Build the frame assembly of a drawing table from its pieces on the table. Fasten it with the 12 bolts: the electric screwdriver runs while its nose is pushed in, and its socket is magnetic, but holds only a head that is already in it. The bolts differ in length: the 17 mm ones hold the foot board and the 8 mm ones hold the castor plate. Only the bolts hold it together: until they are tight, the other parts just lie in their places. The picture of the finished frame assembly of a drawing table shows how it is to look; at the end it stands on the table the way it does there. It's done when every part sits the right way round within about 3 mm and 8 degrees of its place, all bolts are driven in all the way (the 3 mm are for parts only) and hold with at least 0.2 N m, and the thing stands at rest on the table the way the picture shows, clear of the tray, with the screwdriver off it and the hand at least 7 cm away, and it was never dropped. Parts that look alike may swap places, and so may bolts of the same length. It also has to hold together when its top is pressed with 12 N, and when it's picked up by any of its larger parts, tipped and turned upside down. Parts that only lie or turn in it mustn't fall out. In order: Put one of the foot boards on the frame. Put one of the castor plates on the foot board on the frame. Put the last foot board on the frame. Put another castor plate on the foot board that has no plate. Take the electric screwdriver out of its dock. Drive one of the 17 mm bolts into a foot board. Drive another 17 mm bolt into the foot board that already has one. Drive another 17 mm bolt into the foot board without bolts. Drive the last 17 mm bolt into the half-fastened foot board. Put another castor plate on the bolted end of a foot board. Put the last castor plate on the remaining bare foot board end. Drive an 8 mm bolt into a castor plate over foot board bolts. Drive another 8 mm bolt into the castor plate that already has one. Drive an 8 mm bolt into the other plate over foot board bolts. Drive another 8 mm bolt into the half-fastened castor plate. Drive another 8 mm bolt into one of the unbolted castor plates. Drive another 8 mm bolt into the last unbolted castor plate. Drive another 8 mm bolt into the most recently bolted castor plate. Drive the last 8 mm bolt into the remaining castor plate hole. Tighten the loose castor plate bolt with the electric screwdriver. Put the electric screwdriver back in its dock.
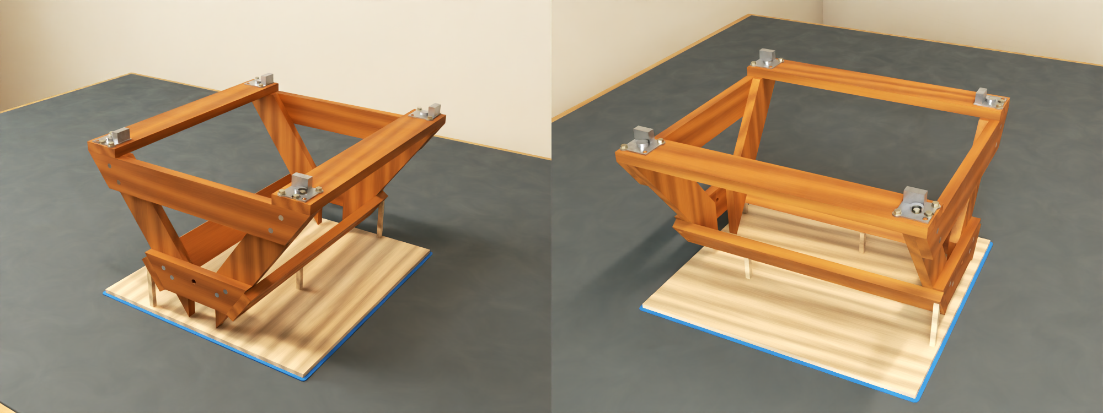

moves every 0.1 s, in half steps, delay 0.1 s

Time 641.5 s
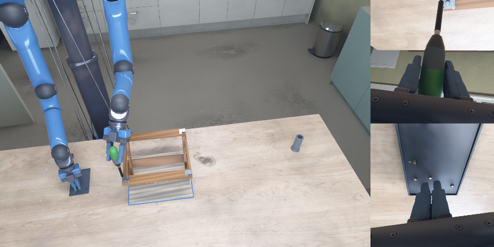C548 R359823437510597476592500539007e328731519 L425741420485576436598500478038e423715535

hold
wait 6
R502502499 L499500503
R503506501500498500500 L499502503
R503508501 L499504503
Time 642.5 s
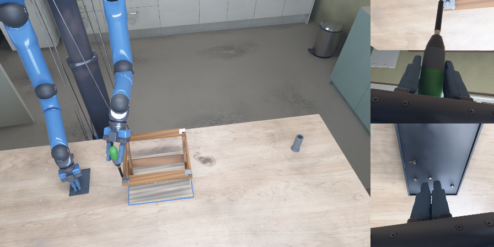C548 R359823437510597476592500539007e328731518 L425741420485576436598500478038e423715535

R500508500
R500506500 L501502502
R501504502
R501502502 L501500502
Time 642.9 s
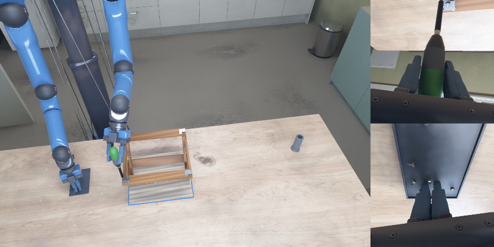C548 R360825437510597476592500539008e329730517 L425743420485576437598500478038e423715535

R498502501500500500492 L501502502
hold
L500500500
L498500501
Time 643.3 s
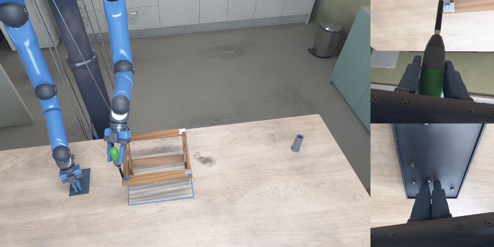C548 R360825437510597476592500539002e328730517 L426743420485576436598500478038e423715535

L498500501
hold
L500500500
hold
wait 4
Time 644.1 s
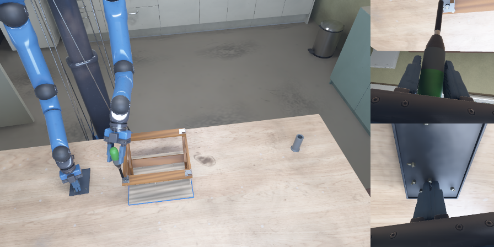C548 R360825437510597476592500539002e329730517 L425743420485576436598500478038e423715535

hold
hold
hold
hold
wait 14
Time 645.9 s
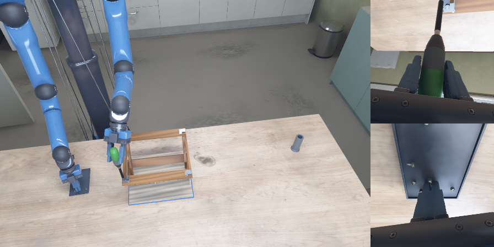C548 R360825437510597476592500539002e329730517 L425743420485576436598500478038e423715535

hold
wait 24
L499502498
hold
hold
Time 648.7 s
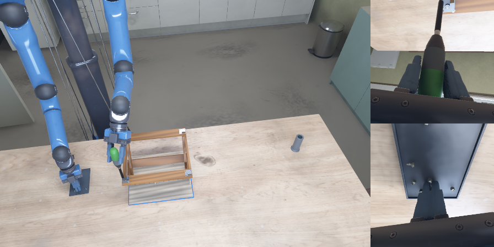C548 R360825437510597476592500539002e329730517 L425744420485576436598500478038e423715535

L500502500
L500508500
L500514500
hold
L499510498
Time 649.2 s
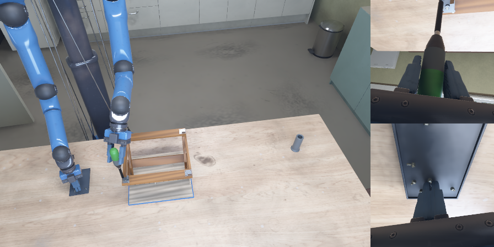C548 R359825437510597476592500539002e329730517 L425744420486576436598500478038e423715535

hold
hold
hold
R502500499
